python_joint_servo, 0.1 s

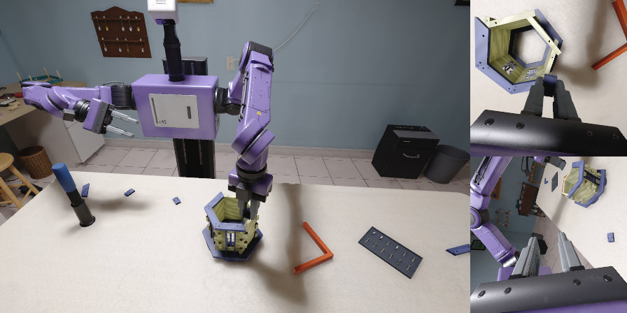R joints 112 68 84 125 141 49 -6, 400 -44 308, 0 94 -35, 50 -30 -81, 33. L joints 141 16 6 74 5 -81 3, 588 324 179, 0 0 -100, 38 93 0, 20. Torso joints 630. Base. Camera 993 315 620, -83 -6 -56, -7 100 1
right.servo_j([1.953, 1.185, 1.464, 2.182, 2.459, 0.847, -0.096])
right.gripper.move(0.033)
left.servo_j([2.469, 0.284, 0.113, 1.299, 0.083, -1.411, 0.048])
left.gripper.move(0.020)
torso.move(0.630)
base.move(0.000, 0.000, 0.000)

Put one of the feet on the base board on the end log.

left.servo_j([2.435, 0.209, 0.181, 1.288, 0.096, -1.400, 0.045])
left.gripper.move(0.000)
